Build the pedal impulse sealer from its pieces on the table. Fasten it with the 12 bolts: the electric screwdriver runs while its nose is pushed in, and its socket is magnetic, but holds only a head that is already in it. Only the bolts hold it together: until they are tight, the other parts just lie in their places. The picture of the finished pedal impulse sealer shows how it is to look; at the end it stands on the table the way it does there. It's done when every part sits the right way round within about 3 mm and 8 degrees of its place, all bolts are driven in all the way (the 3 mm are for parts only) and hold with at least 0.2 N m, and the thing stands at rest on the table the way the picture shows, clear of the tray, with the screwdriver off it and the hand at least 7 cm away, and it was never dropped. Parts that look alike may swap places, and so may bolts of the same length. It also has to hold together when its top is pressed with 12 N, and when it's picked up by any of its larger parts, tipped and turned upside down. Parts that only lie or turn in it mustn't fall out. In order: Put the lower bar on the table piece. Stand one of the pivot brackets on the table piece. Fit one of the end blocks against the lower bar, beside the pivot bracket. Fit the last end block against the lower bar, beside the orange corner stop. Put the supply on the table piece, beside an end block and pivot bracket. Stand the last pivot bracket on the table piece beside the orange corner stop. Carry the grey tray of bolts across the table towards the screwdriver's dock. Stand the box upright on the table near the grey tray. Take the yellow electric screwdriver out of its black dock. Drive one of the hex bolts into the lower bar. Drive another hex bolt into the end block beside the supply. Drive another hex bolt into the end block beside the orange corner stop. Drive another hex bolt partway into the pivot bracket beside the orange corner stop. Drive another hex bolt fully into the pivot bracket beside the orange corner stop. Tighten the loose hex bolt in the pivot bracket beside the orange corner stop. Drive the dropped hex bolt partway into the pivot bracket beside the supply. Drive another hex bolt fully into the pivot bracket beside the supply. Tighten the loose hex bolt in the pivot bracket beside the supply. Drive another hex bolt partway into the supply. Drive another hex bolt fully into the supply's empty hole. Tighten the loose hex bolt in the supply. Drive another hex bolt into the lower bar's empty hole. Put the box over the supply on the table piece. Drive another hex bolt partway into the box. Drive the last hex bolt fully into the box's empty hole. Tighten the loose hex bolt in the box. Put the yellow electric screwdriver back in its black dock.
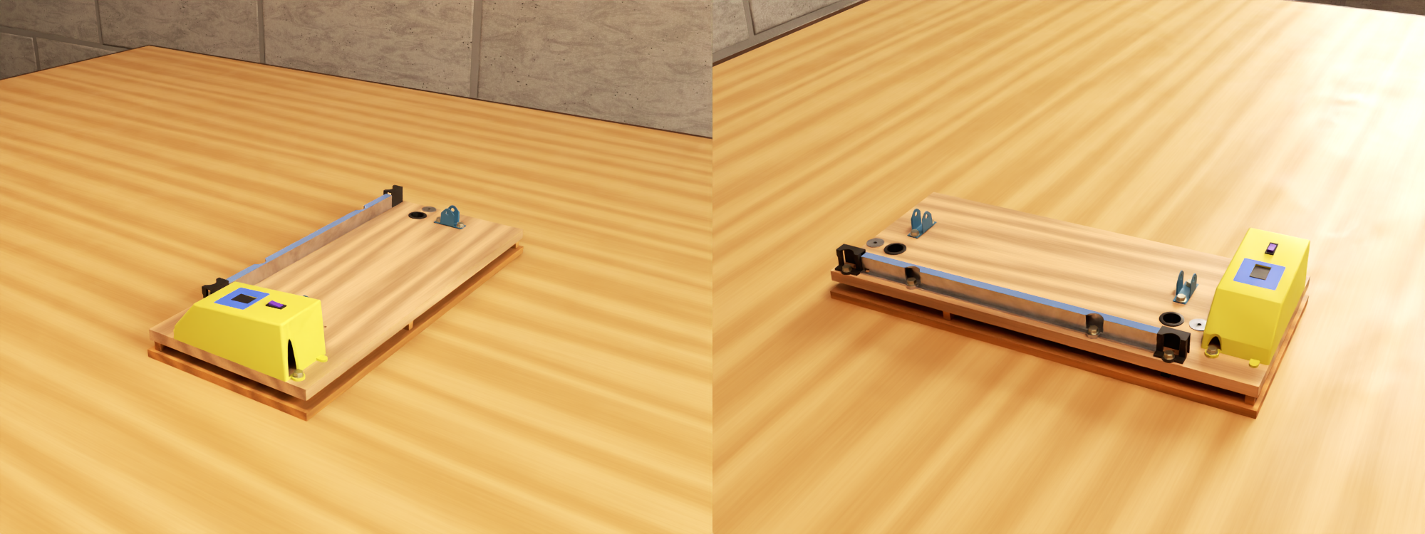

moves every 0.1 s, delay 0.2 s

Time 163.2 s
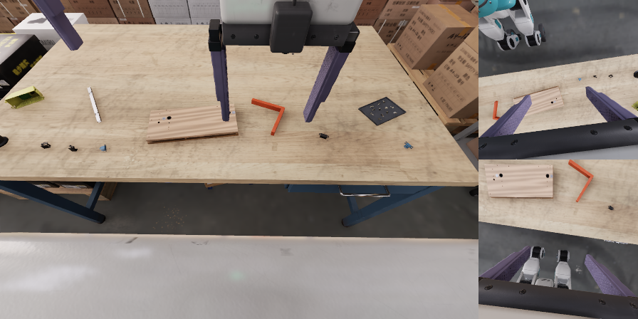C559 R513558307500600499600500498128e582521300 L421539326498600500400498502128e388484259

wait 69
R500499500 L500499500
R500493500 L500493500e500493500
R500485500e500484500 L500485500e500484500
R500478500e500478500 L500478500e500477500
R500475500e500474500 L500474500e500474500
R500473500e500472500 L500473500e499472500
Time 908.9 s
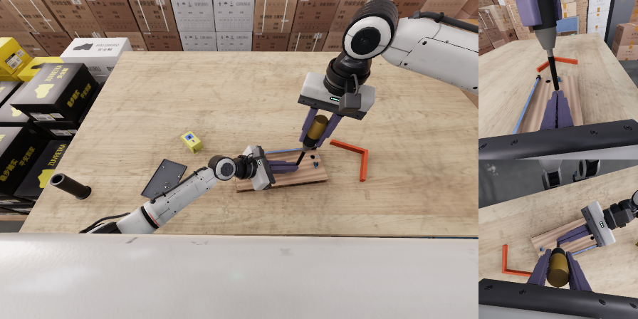C559 R549600326500600501408500539034e612539284 L548638325588543522524500403001e433603260

hold
hold
hold
hold
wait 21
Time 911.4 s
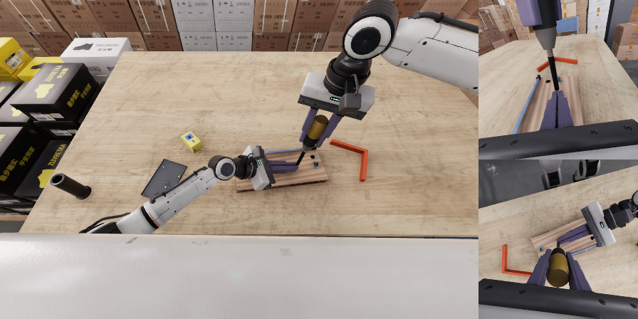C559 R549600326500600501408500539034e612539284 L548638325588543522524500403001e433603260

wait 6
L500501500500500500514
L500501500500500500508
hold
hold
hold
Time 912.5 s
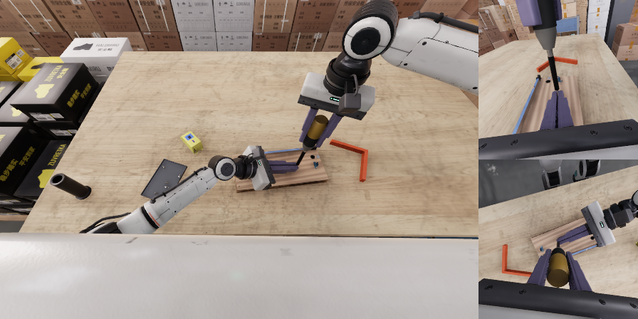C559 R550600326500600501408500539034e612539284 L548638325588543522524500403001e434603260

hold
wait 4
R500498499 L499498499
R500495499 L496497498
R500492500 L491496498501501501500
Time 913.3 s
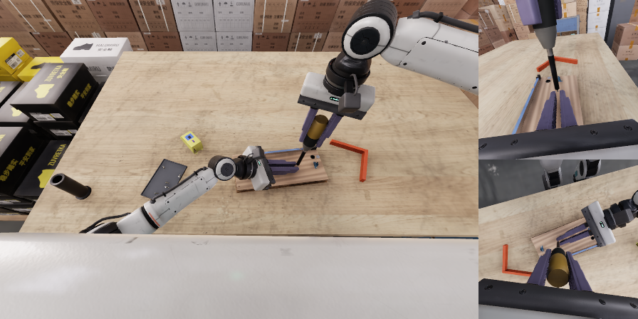C559 R550600326501600501408501539034e612539285 L548638325588543522524500403009e434603260

R499490500 L486494497503502502500
R498492500500503500500 L481492496508505505500
R497495500500509500500e499495502 L479490495515510510500
R494497500500517500500 L476489496520514513500e473487514
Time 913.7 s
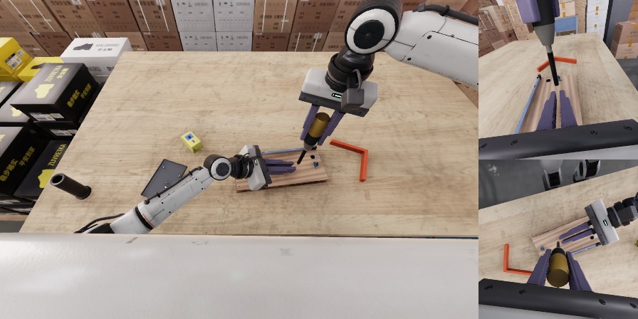C559 R549597325501600501408500539034e612538285 L544636324587544521523502403009e430603259

R490499501500526500500 L473489496523516515500
R485500501500531500500 L469489495525518516500
R483502500500534500500 L466494494524520516500
R481500501500535500500 L464496495523521515500
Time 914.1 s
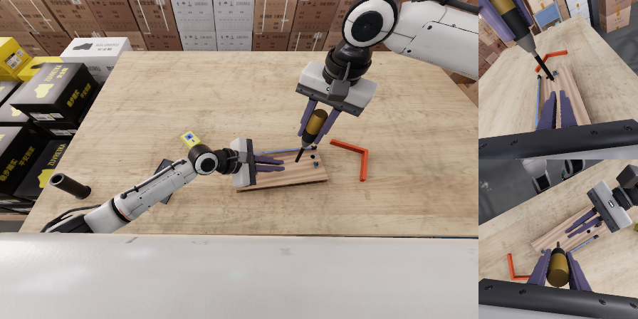C559 R547596326501600501421500562034e610536286 L533631323582554520501533406009e418598264

R479501501500535501500 L462499494523522515500
R478501501501535500500 L459501493522523515500e467472507
R478501501500535500500 L457502493521524515500
R478501500500535501500 L456502493520525515500
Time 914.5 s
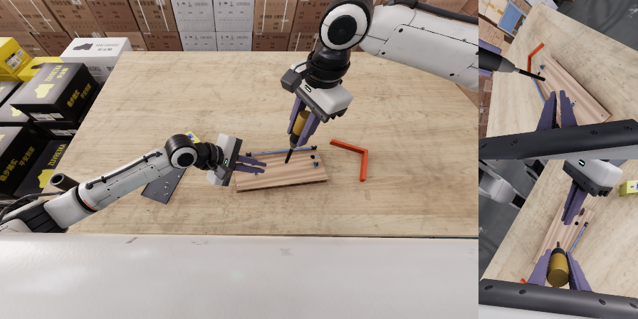C559 R538597326501600500464500593034e604538291 L517629320573566517463560429009e404588268

R478501500500535501500 L456501492519525515500
R478500501500536500500 L455501492519526514500
R478499501500536500500 L454502492518528514500
R480499501500535500500 L454502492516528513500
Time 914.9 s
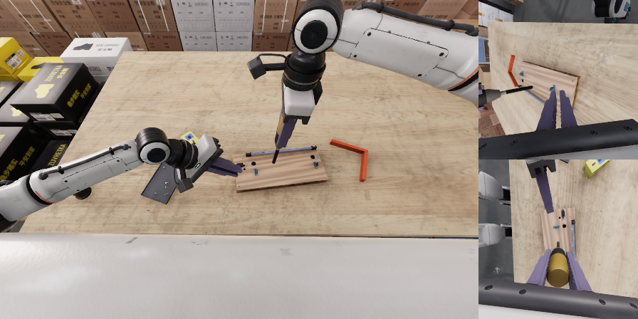C559 R528598326500600500517500599034e597539295 L498629317563577515429564471009e390576268

R482500500500535501500 L454502492515528513500
R484503500501533501500 L455502492515529513500
R488506500500529500500e490502503 L456502492514530513500
R493509500500521500500 L457502492513531512500
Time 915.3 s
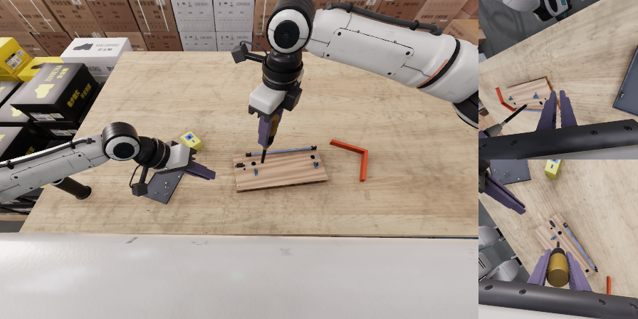C559 R519598326500600499566501575034e589541298 L477630313552585512415549520009e380565264

R496511500500512501500 L459503493512532512500
R498510500500505500500 L461505493511532512500
R500505501 L463508494510532511500
R500502500500500500500 L466513494509532511500
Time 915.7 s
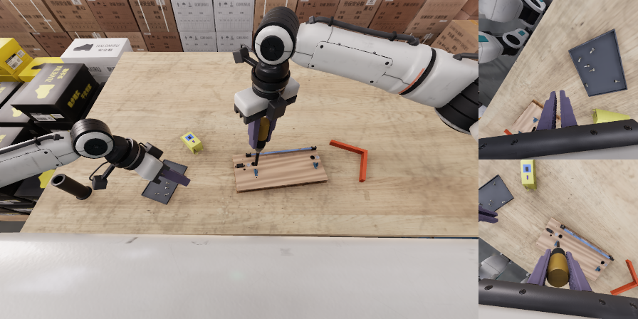C559 R515603326500600499587501550034e586543299 L458632310540591508429525566009e373557258

L469515495508533511500
L473516496506530509500
L479516497505525507500
L487514497503517505500
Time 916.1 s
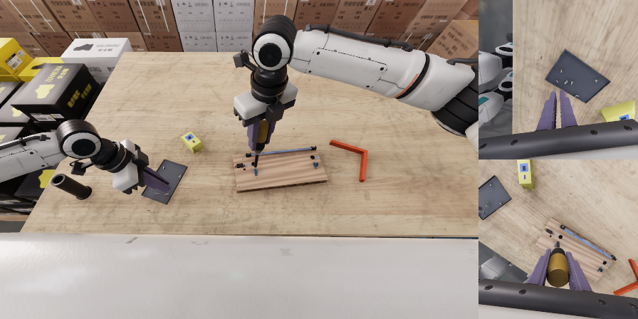C559 R515605326500600499587500548034e585544299 L443637307527596505468504595009e371554255

L494510499501509503500
L498506500501504502500
hold
hold
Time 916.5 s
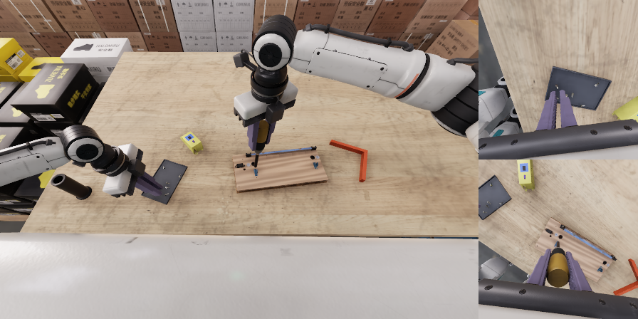C559 R515605326500600499587500549034e585544299 L437643306521598503495498600009e371555256

hold
hold
hold
hold
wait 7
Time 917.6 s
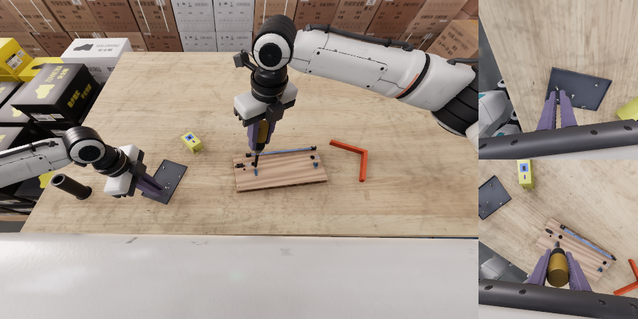C559 R515605326500600499587500549034e585544299 L436643306520598503496498600009e372555256

hold
hold
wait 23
R500500500 L500500500500499498500
R500502499 L500501500500498497500
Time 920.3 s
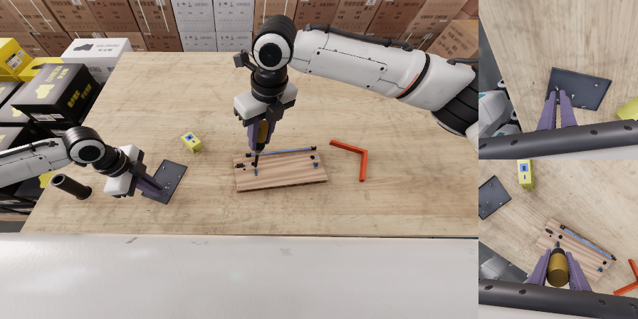C559 R515605326500600499587500549034e585544299 L436643306520598503496498600009e372555256

R500504498 L500503500500497495500
R500504498 L501504500500497493500
R500504499 L500505500501497494500
R500503500 L500506500501498497500
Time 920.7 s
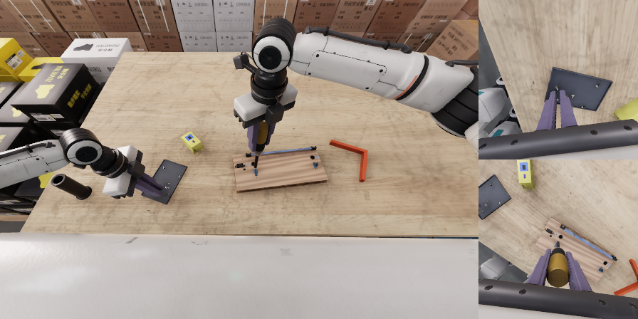C559 R515606326500600499587500549034e585545299 L437644306525597503493498600009e371554254

R500502500 L500505500
R500501500 L500503500
L500502500
hold
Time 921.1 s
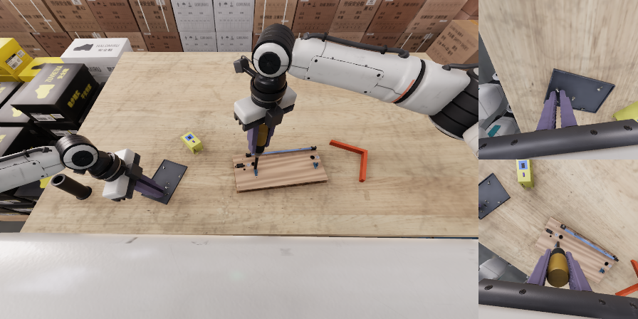C559 R515608326500600499587500549034e585546299 L437646306530595505490498600009e370554252

R500499500
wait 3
R500500500 L500501500500500499497
R500501500
R500501499 L500501500500500500500
R500500498
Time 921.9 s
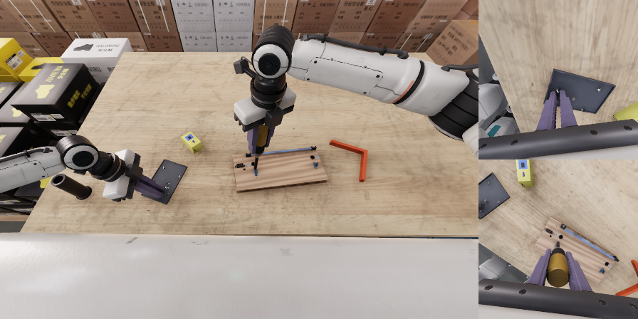C559 R515608326500600499587500549034e585546299 L436646306530595505490498600009e370554252

R501499499
R501499500
R501499502
R499500502 L500501499500500500497
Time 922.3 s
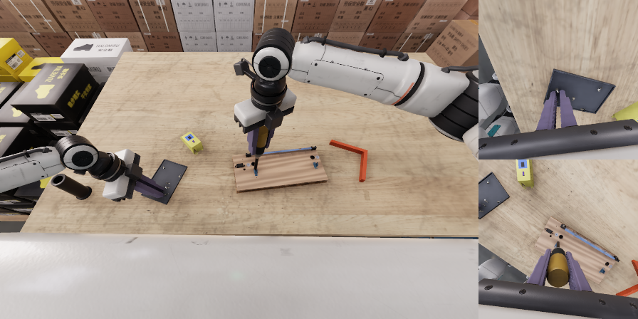C559 R516609325500600500587500549034e586546298 L437646306531595505490498600009e370554252

R498500501
R498500500
R499500499
R500500498 L500501500500500500504
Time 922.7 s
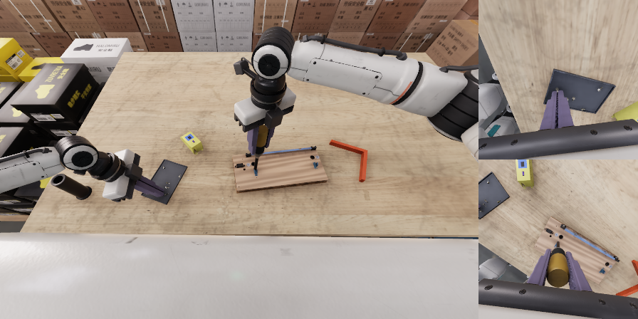C559 R515609326500600499587500549034e585546299 L436646306531595505490498599002e370554252

R501499498
R501499500
R500499501
hold
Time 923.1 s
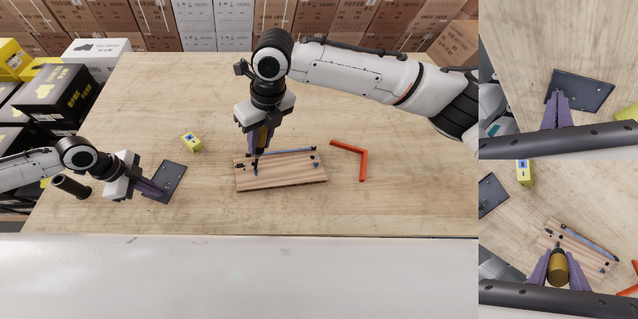C559 R515609325500600500587500549034e586547299 L437646306531595505490498599002e370554252

hold
hold
hold
hold
hold
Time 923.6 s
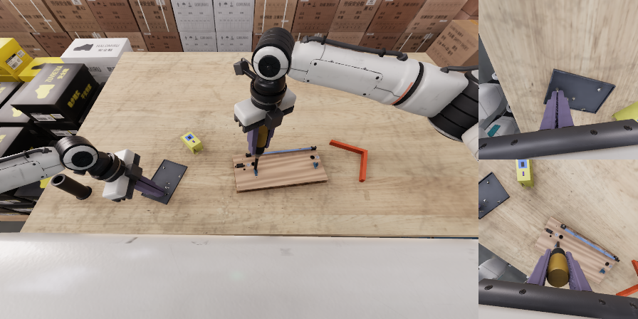C559 R515609326500600499587500549034e586547299 L437646306531595505490498599002e370554252

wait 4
R500500500
R500503500
R500504500
R500505500
hold
hold
hold
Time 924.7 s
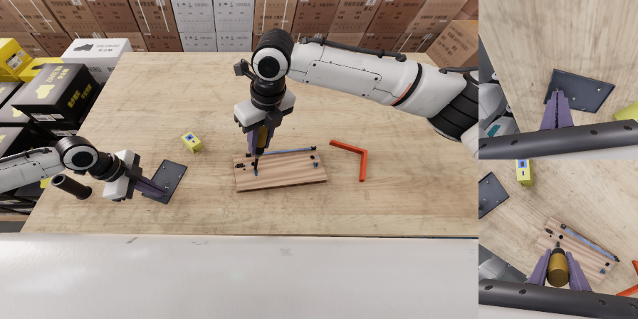C559 R515609326500600499587500549034e585547299 L437646306531595505490498599002e370554252

R500504500
hold
hold
hold
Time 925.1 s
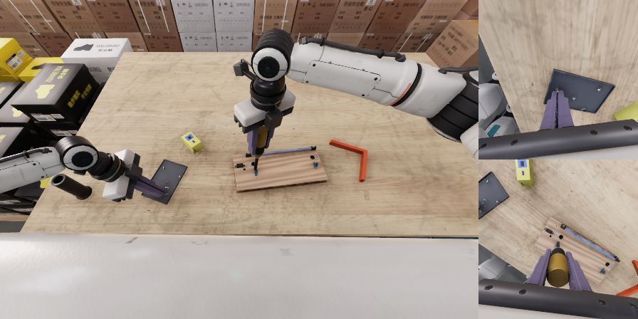C559 R515610326500600499587500549034e585547299 L437646306531595505490498599002e370554252

hold
hold
R500500500
R500498500
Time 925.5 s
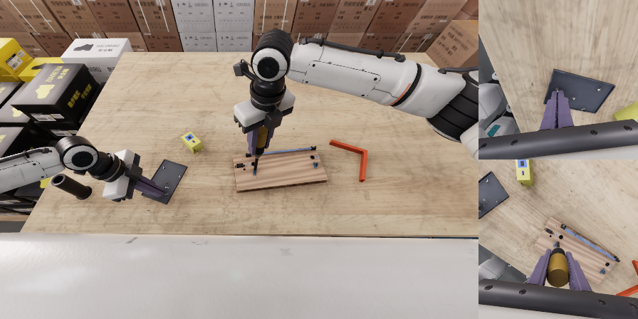C559 R515610326500600499587500549034e585547299 L437646306531595505490498599002e370554252

hold
hold
hold
hold
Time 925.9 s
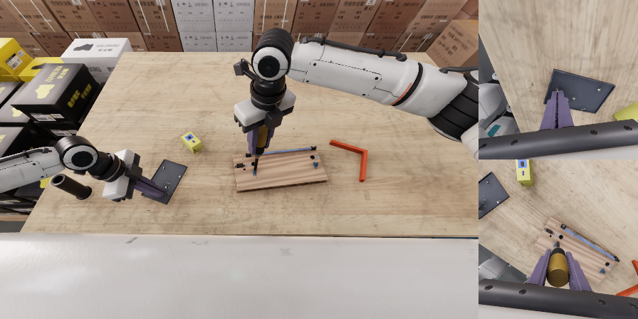C559 R515609326500600499587500549034e585547299 L437646306531595505490498599002e370554252

hold
hold
hold
hold
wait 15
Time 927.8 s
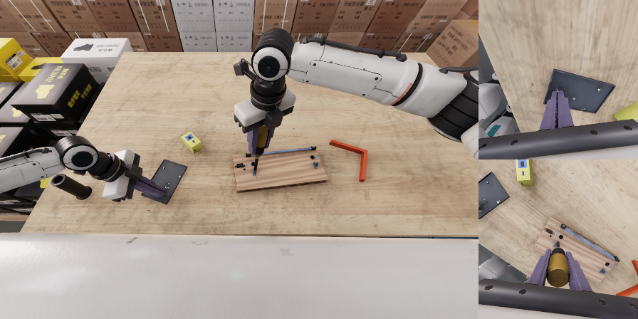C559 R515609326500600499587500549034e585547299 L437646306531595505490498599002e370554252

hold
hold
hold
hold
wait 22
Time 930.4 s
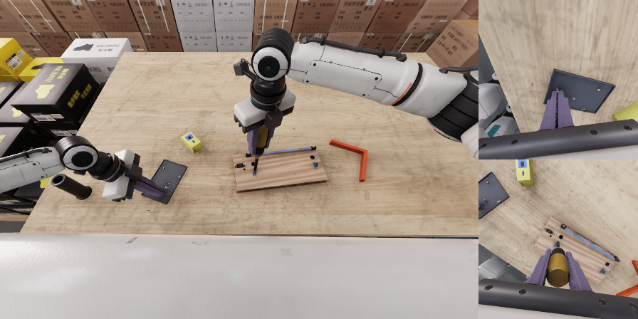C559 R515609326500600499587500549034e585547299 L437646306531595505490498599002e370554252

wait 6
L500499500
L501495499501501500500
L507489495504506500500
L515484490508511500500
L525482485513516501500
L533482481517521501500
